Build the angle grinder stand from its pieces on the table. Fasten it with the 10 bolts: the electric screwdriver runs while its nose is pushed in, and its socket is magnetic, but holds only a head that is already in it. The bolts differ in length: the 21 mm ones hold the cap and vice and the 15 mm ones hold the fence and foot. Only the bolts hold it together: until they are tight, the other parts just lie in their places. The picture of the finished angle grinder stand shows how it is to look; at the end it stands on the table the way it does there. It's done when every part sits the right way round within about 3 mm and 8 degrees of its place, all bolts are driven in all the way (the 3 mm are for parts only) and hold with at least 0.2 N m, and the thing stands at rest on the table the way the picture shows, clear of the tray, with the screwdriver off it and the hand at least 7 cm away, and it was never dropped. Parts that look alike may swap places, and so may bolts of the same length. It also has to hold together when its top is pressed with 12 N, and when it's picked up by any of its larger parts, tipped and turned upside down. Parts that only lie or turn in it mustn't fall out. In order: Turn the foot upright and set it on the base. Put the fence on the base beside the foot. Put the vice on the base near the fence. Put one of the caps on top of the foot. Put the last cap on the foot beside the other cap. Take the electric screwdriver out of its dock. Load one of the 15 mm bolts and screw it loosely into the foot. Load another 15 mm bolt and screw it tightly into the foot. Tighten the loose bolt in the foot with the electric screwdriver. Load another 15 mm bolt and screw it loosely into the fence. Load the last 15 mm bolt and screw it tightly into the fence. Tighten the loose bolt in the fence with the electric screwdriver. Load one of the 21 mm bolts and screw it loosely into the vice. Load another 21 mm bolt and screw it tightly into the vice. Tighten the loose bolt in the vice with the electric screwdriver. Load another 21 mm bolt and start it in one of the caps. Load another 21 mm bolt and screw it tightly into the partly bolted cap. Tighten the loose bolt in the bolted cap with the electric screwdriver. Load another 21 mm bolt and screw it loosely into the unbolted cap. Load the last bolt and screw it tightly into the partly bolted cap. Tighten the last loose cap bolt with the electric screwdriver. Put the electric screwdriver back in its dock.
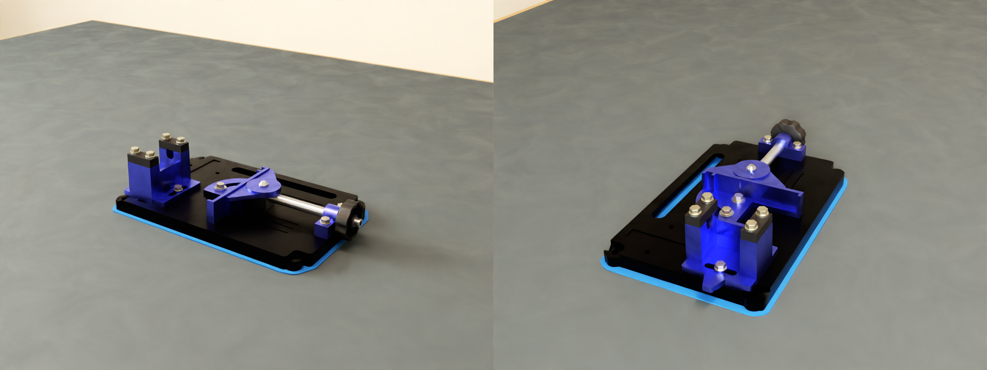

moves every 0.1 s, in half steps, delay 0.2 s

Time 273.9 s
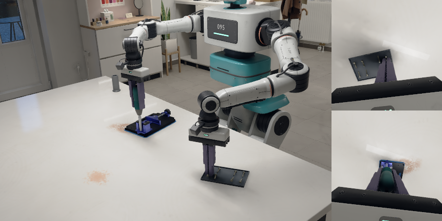C522 R462648607501600500427501568035e473578681 L525676518496600502412496547003e600598535

R501448502 L487460535515526509500
R508428498 L478462558521542517500
R520426495 L471468575527554525500
R536428492 L467472586529560533500
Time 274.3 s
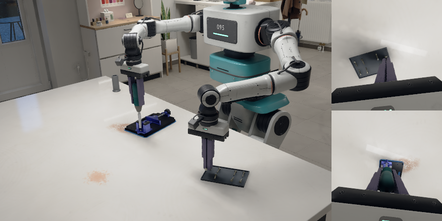C522 R461642607501600500427501568035e473575681 L523670521494600507417491554003e601596534

R555430490 L466472588528562538500
R567434489 L465470587525560544500
R570438490 L465470587522558547500
R572440489 L467468586519556551500
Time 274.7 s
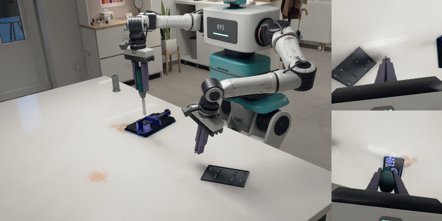C522 R469626605501600500427501568035e474567680 L516662540480593532452462579003e605597534

R569440488 L465466587519554555500
R563446489e521462479 L467466586516550559500
R553454491e522454485 L469466585513546562500
R541464494 L468466583510542564500
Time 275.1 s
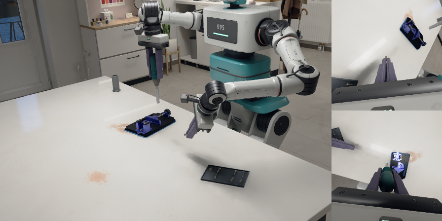C522 R485613603501600500427500568035e478560676 L509654560467576557507442581003e608602535

R529474496 L470466582507538567500
R516484497 L470466582506534570500
R508492498 L470466578506528570500
L473466570506522566500
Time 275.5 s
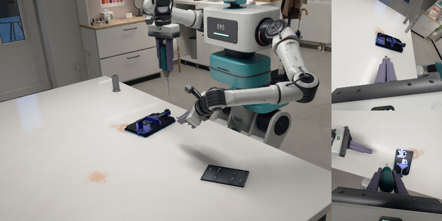C522 R494605601501600501427500568035e482553673 L504646579458552574558453566003e609610538

L478470561504516557500
L482478548501512546500
L489484534500508533500
L493490519501504522500
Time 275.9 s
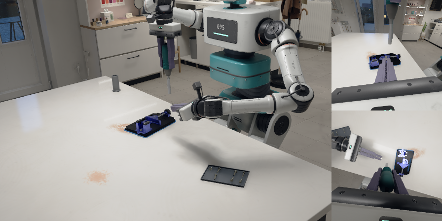C522 R495604601501600501427501568035e482552673 L500639594452526584584486552003e608622545

L497496508
hold
hold
hold
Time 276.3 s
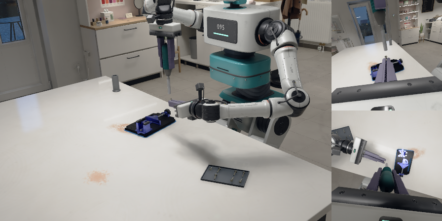C522 R495605601501600501427501568035e482552673 L498637599452518586587501549003e607626548

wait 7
R504500494
R506504484
R506510484
R504514489
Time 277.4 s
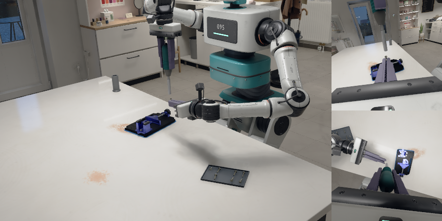C522 R495605600501600500427501568035e482552673 L498637599452518586587501549003e607626548

R501512497
R500508500
R500506500
R500504500
